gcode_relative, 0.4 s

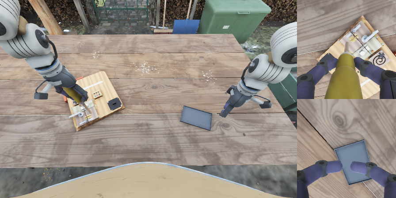R 339 -320 117, -1 0 -100, -77 64 0, 11, tips 0 -14 130, 0 13 131. L 356 271 188, 0 -2 -100, 18 98 -2, 22, tips 0 18 145, 0 -20 146. Base. Head 0 57. Camera 92 -1 590, 54 0 -84, 0 -100 0

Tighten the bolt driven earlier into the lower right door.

T1 G91 G1 X-0.2 Y0.5 Z0.3 A0.0 B0.0 C0.0 S10.8
T2 G91 G1 X1.5 Y73.8 Z2.1 A0.4 B-0.1 C0.0 S6.9
